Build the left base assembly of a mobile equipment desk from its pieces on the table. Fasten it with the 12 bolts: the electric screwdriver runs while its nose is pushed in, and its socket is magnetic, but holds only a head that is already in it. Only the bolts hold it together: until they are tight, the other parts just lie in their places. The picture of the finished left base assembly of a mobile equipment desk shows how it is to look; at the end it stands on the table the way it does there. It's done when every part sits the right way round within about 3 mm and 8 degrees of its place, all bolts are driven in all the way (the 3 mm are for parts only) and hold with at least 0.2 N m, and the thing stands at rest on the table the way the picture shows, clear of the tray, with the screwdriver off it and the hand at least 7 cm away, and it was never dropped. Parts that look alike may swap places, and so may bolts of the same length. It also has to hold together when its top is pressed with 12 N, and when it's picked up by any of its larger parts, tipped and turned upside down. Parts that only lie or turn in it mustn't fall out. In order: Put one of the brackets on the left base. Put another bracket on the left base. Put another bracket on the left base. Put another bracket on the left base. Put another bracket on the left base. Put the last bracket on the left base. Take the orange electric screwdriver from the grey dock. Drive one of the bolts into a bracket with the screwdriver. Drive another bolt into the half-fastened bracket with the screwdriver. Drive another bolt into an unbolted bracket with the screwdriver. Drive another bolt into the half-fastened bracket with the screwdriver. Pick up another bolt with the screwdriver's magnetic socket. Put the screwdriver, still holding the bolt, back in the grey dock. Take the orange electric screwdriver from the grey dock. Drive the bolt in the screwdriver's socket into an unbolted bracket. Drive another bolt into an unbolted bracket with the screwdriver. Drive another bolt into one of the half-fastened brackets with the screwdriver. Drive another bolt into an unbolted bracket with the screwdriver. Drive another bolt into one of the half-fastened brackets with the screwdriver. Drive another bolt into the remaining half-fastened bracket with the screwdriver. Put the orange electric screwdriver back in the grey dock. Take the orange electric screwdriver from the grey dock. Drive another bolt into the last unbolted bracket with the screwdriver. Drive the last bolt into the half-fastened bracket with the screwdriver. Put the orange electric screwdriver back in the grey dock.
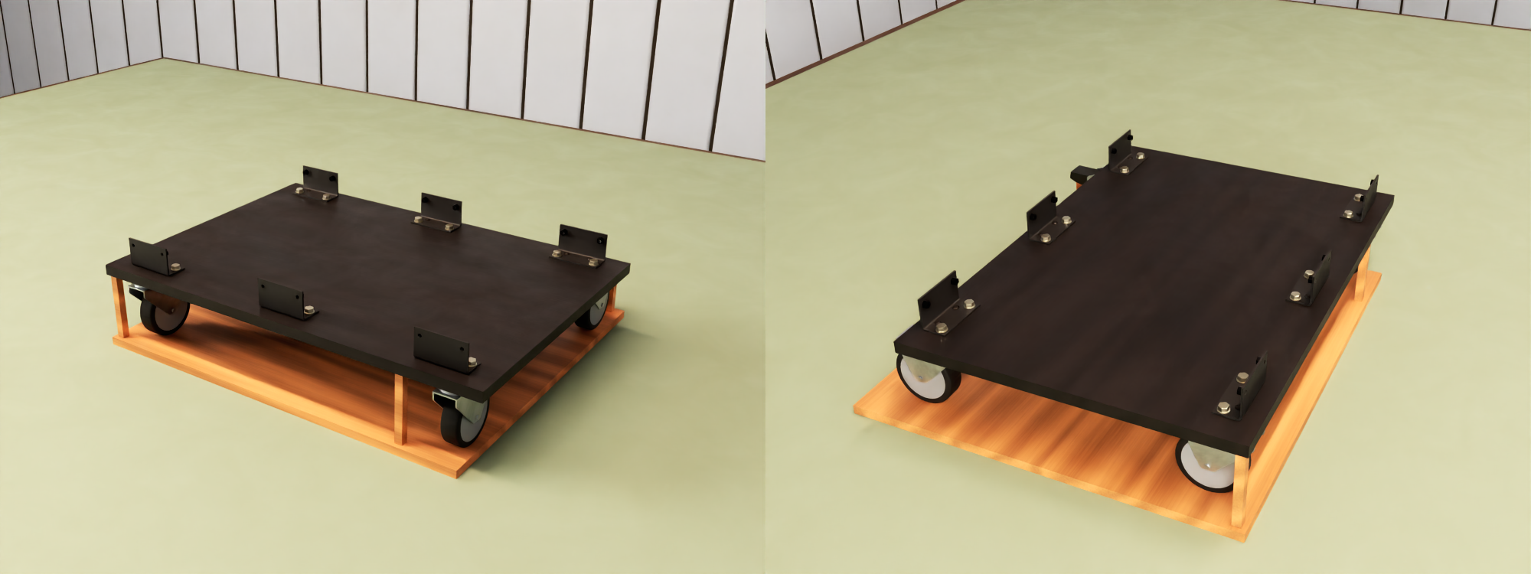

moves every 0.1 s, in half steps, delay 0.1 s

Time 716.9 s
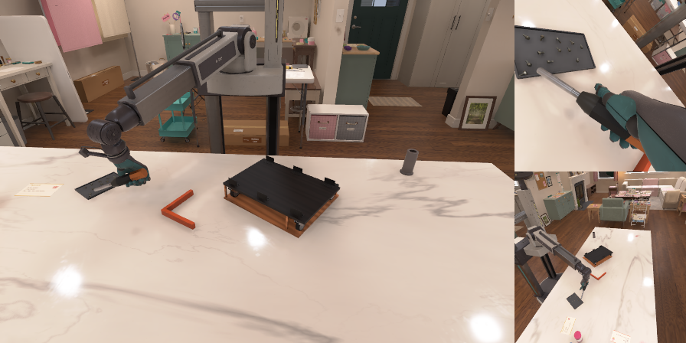C531 R396636440508591459514540591000t563597579i521542586m505534580r489533576l472539573e403573456

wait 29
R502498500
R506498499 B500498500
R510498498 B500495500
R512498499 B500493500
R516498498 B500491500
R522498497 B500489500
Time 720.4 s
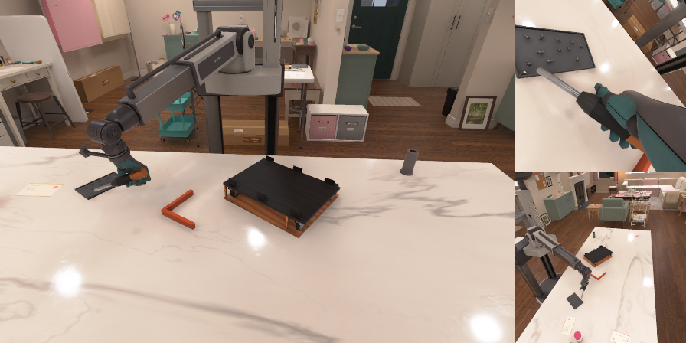C531 R397636440508591459514540591000t563597579i521542586m505534580r489533576l472539573e403572456

R524498497 B500487500
R526498496 B499486500
R528498498 B499485500
R528498498 B500485500
R528498496 B500485500
